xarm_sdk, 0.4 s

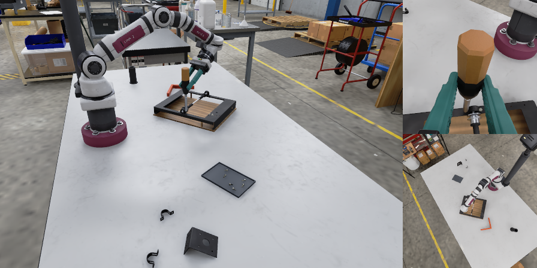R 338 5 175, -70 -45 -55, -54 84 0, 30. Camera 53 -998 575, 29 81 -52, 94 -33 1
arm.set_servo_cartesian([338.1, 4.8, 174.7, -179.8, -56.3, -147.7])
arm.set_gripper_position(322)

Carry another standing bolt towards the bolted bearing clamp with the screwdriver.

arm.set_servo_cartesian([338.2, 4.7, 172.4, -179.8, -56.3, -147.7])
arm.set_gripper_position(0)
